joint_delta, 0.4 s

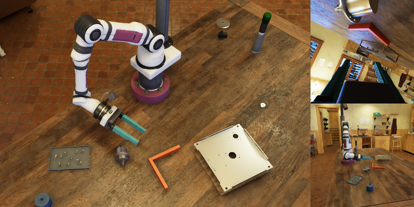R joints 94 49 122 40 91 -37, 200 -251 880, 91 29 -30, -38 87 -32, 56. Camera 673 -657 1880, -42 44 -79, 70 71 2

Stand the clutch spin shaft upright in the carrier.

R626581602688449529500
